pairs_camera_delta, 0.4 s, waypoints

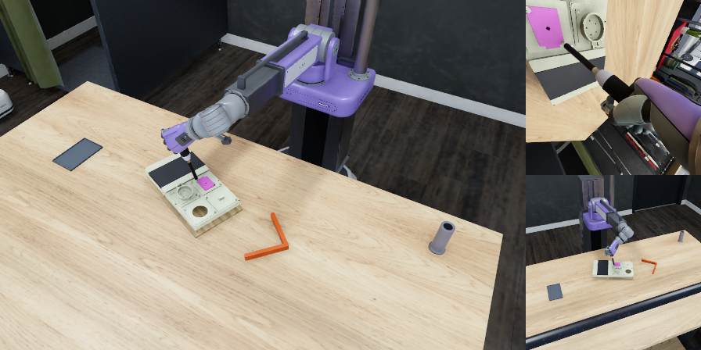R -271 -119 1282, -39 -32 86, -69 72 -4, 0, tips 36 65 102, 19 31 74, 5 29 74, -8 26 70, -18 29 65. Base. Camera 1021, 1 -71 -71

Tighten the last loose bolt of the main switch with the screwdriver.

position x=+0 y=+3 z=+2 rotation rx=-0.3 ry=+0.1 rz=-0.1 thumb thumb_x=-2 thumb_y=+4 thumb_z=-2 index index_x=+1 index_y=+0 index_z=-17 middle middle_x=+0 middle_y=+0 middle_z=+0 ring ring_x=+0 ring_y=+0 ring_z=-1 little little_x=+4 little_y=+0 little_z=-2
